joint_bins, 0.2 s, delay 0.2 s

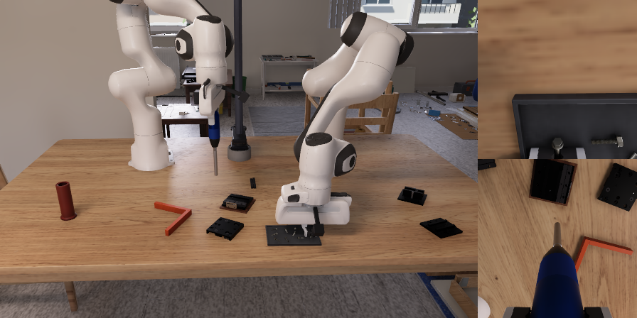R joints 31 -16 6 142 3 54 -45, 411 -90 297, 0 1 -100, 98 -17 0, 35. L joints -19 44 34 117 -46 33 -133, 605 181 15, 1 -1 -100, -4 -100 0, 4. Camera 1541 -49 631, -92 3 -38, 3 100 0

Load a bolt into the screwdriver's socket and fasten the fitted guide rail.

128 128 128 128 128 128 128 0 128 128 128 128 128 128 128 16
